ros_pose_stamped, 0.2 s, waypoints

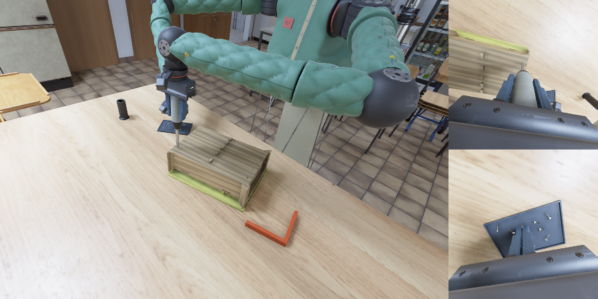R 677 -116 15, 0 0 -100, 72 -69 0, 2. L 775 131 241, 1 -1 -100, 47 -88 1, 37. Base. Camera 1028 725 621, -48 -61 -63, -83 55 9
right_pose: {position: {x: 0.6775, y: -0.1162, z: 0.0151}, orientation: {x: 0.920, y: 0.392, z: 0.001, w: 0.002}}
right_gripper: {position: 0.0016}
left_pose: {position: {x: 0.7753, y: 0.1309, z: 0.2406}, orientation: {x: 0.970, y: 0.244, z: 0.006, w: 0.005}}
left_gripper: {position: 0.0369}
base: {forward: 0.0000, left: 0.0000, turn_left: 0.000}

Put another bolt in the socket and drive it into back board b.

right_pose: {position: {x: 0.6774, y: -0.1160, z: 0.0148}, orientation: {x: 0.920, y: 0.392, z: 0.000, w: 0.002}}
right_gripper: {position: 0.0001}
left_pose: {position: {x: 0.7759, y: 0.1290, z: 0.2409}, orientation: {x: 0.970, y: 0.245, z: 0.009, w: 0.002}}
left_gripper: {position: 0.0269}
